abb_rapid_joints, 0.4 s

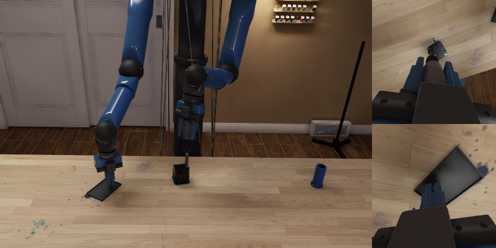R joints 13 26 49 0 -74 -36, 557 -320 30, 1 1 -100, 40 -92 0, 3. L joints -29 17 95 0 -100 0, 515 -31 222, 19 -12 -97, -49 -87 1, 37. Torso joints 781. Base. Camera 1633 -74 877, -88 3 -48, 2 100 3
T_ROB_R: MoveAbsJ [12.5,25.7,48.7,0.4,-74.0,-36.2], vmax, fine, tool0;
T_ROB_R: g_MoveTo 2.7;
T_ROB_L: MoveAbsJ [-29.3,17.4,95.5,0.4,-100.1,0.0], vmax, fine, tool0;
T_ROB_L: g_MoveTo 37.4;
Set_torso [781.2];
Set_base [0.0,0.0,0.0];

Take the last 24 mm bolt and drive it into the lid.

T_ROB_R: MoveAbsJ [12.8,11.7,76.7,10.2,-77.4,-21.2], vmax, fine, tool0;
T_ROB_R: g_MoveTo 0.5;
T_ROB_L: MoveAbsJ [-29.0,17.7,98.2,1.0,-103.0,-0.1], vmax, fine, tool0;
T_ROB_L: g_MoveTo 0.0;
